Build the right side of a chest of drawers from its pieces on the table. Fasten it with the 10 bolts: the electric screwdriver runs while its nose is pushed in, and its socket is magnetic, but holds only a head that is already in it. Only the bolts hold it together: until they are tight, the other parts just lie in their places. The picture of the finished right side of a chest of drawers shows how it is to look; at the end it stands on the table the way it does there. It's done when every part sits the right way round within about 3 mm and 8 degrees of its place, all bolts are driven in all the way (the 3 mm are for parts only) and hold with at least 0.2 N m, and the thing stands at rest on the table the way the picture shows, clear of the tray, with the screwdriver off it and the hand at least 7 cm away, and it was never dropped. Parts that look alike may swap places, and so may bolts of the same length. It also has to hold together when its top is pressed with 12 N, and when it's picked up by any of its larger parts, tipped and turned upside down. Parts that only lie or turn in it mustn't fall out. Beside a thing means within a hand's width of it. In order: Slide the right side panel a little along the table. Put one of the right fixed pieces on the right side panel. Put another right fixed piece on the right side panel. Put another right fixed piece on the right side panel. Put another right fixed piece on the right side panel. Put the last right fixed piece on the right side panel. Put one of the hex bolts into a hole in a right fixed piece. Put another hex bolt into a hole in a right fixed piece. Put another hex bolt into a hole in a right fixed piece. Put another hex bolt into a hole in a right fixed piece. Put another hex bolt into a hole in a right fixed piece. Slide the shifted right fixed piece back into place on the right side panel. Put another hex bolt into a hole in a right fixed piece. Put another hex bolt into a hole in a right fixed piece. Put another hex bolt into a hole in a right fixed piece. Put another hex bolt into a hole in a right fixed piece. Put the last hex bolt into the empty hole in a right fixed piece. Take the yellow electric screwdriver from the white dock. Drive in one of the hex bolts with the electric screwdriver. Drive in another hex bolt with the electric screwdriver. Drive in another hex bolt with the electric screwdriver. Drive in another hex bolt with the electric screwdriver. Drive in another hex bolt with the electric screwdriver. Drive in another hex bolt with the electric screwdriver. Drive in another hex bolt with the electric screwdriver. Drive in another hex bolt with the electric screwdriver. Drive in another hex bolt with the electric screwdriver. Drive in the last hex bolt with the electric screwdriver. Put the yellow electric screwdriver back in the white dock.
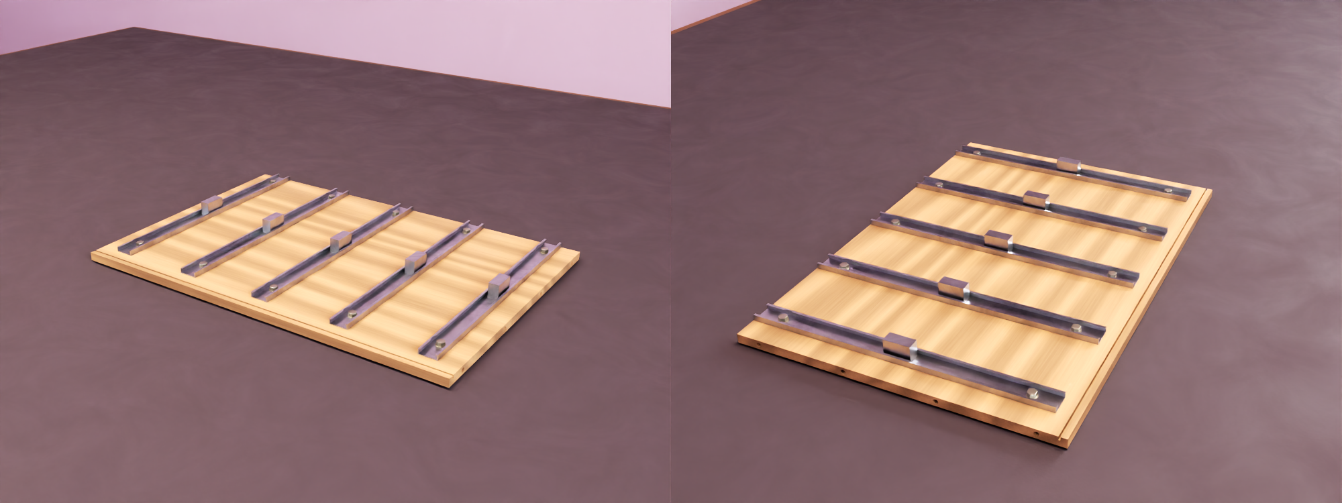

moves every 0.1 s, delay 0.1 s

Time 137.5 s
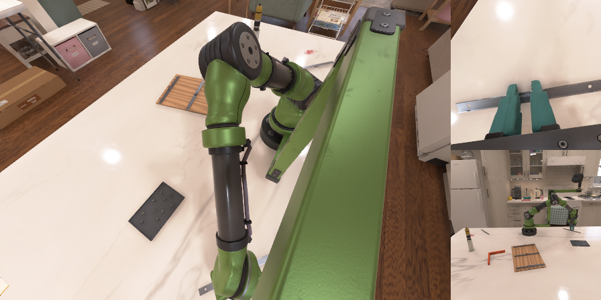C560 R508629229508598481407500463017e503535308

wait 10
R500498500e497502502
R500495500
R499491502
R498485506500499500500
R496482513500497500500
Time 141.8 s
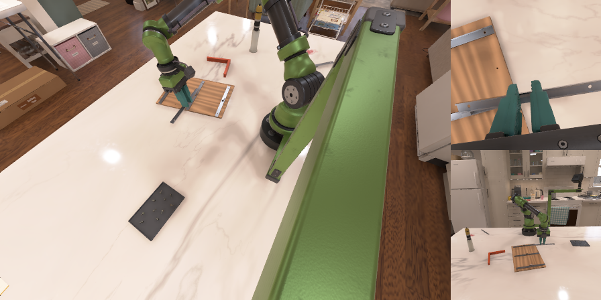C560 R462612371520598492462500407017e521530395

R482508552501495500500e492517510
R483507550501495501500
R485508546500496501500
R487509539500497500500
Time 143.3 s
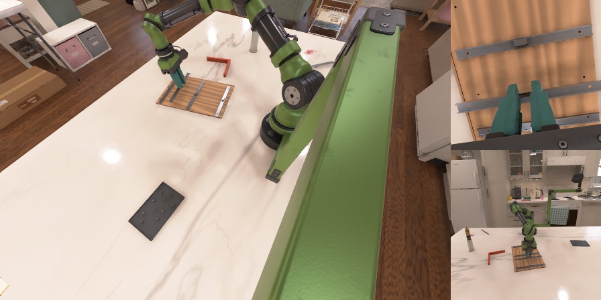C560 R451621404520598495471501404017e514542399

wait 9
R500501499
R500502498
R501504498
R502507499
R503510499
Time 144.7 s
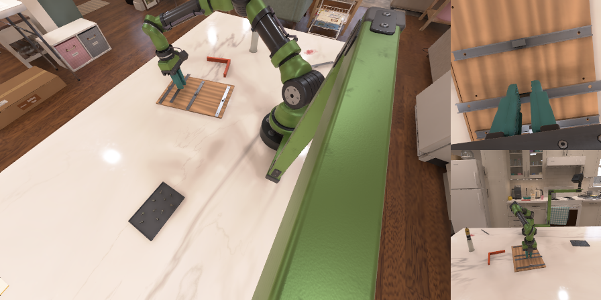C560 R452622404520598495472501404017e514543399

R504510499
R503509499
R502507499e503505505
R501505499
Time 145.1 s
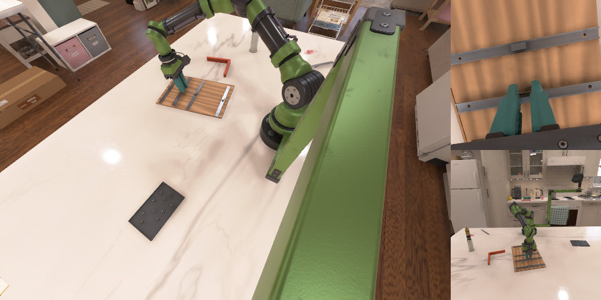C560 R453626403521598495471501404017e514544401

R500503500
R500501500
hold
hold
hold
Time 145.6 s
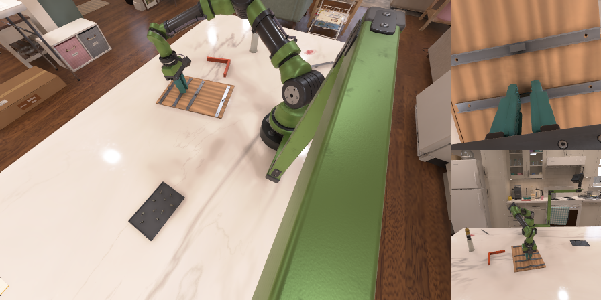C560 R453627403520598495471501404017e515545402

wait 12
R500500499
hold
R499500499
hold
hold
hold
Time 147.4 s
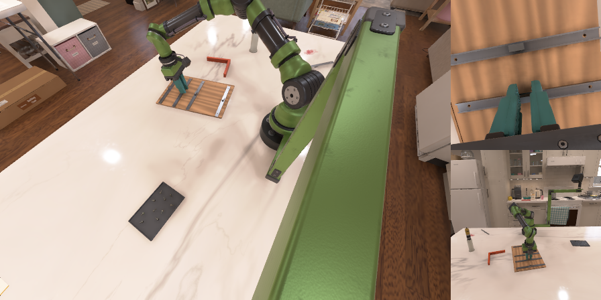C560 R453627403520598495471501404017e514545401

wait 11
R500500500500500500517
hold
hold
R501500500
hold
hold
hold
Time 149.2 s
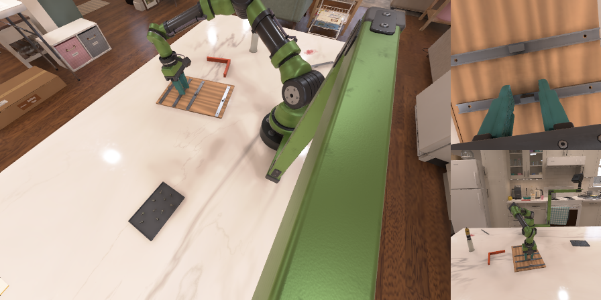C560 R453627403520598495471501404034e515545402

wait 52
R500500500500500500506
R500497500
R501493501500501500500
R505489502500504501500
R511487504500508501500
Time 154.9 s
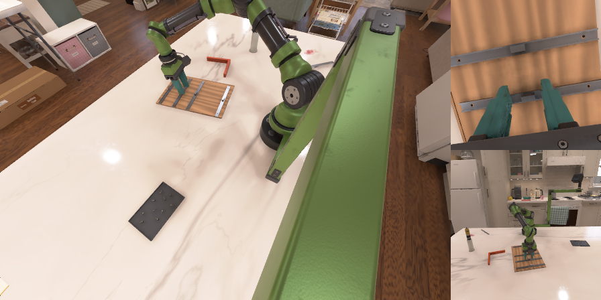C560 R454624403520598494469501405040e516543401

R521485509501514501500
R531485513501520502500
R540487515501526503500
R546488515502529502500e550478505
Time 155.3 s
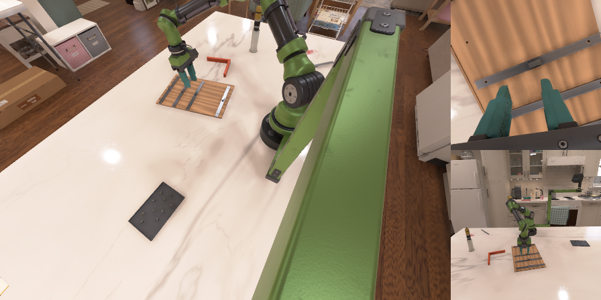C560 R464619407516598492449501414040e525537403

R547490516502531502500
R546492516502531502500e542473489
R547494516502532501500e532467476
R548495517502532500500e524466469
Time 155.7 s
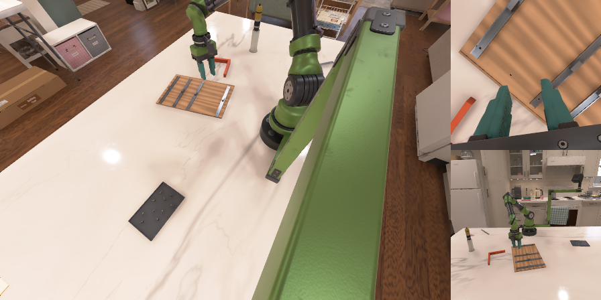C560 R484615414508599490416501446040e546527402

R549494517501532500500e517468465
R549492516502532500500
R550491515502532500500
R551491514502532500500
